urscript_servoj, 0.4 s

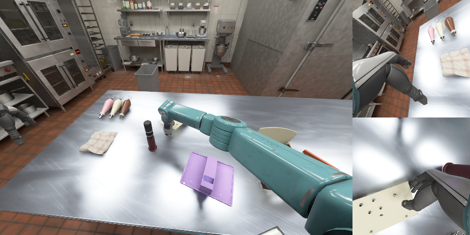R joints 77 5 -75 42 55 -68 -111, 684 -134 41, 73 -31 -60, -48 39 -79, 35, tips 15 22 124, 21 72 125, 4 72 125. L joints 116 64 -108 86 74 -59 43, 605 440 243, 0 0 -100, -97 -26 0, 96, tips 15 10 124, 22 -104 125, 4 -104 125. Torso joints 265. Base. Head -16 41. Camera 166 -23 569, 73 -20 -65, -27 -96 0
servoj([1.3452, 0.0870, -1.3155, 0.7253, 0.9550, -1.1908, -1.9398]) # right
rq_move(161) # right
set_thumb([0.015, 0.022, 0.124]) # right
set_index([0.021, 0.072, 0.125]) # right
set_middle([0.004, 0.072, 0.125]) # right
servoj([2.0323, 1.1168, -1.8765, 1.4995, 1.2864, -1.0373, 0.7426]) # left
rq_move(0) # left
set_thumb([0.015, 0.010, 0.124]) # left
set_index([0.022, -0.104, 0.125]) # left
set_middle([0.004, -0.104, 0.125]) # left
set_torso([0.265])
set_base([0.000, 0.000, 0.0000])
set_head([-0.2710, 0.7113])

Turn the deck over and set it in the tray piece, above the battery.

servoj([1.3551, 0.0832, -1.2928, 0.6262, 0.9785, -1.1542, -2.0356]) # right
set_thumb([0.015, 0.022, 0.125]) # right
set_middle([0.004, 0.072, 0.126]) # right
rq_move(1) # left
set_thumb([0.015, 0.011, 0.124]) # left
set_head([-0.2683, 0.7122])
